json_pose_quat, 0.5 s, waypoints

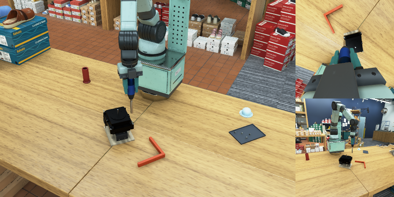R 418 91 285, 0 0 -100, 71 -71 0, 33. Camera 1320 670 973, -72 -40 -57, -48 88 0
{"arm": {"position": [0.418, 0.091, 0.285], "rotation": [0.001, -0.924, -0.382, -0.003], "gripper": 0.033}}

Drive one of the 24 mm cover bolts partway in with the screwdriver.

{"arm": {"position": [0.418, 0.092, 0.250], "gripper": 0.000}}
